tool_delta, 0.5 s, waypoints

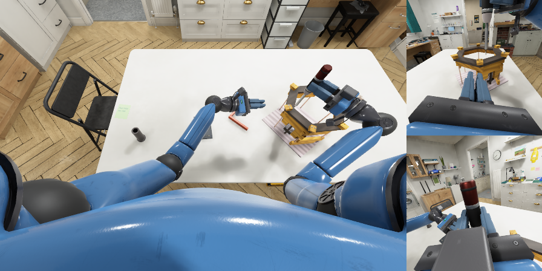R 402 448 421, -67 0 74, 74 -1 67, 29. L 262 602 450, 98 17 14, 10 24 -97, 8. Base. Head 0 64. Camera 826, 0 90 44, 100 0 0

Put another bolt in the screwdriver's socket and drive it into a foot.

R504556392476501500471 L464506456480482571501 B500500500 E501500
